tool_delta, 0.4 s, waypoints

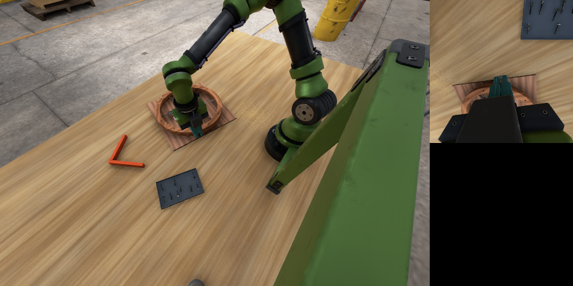R -62 432 330, 12 99 1, -84 11 -53, 6. Camera 534, 0 83 55, 100 0 0

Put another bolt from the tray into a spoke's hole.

R447445505501547487499
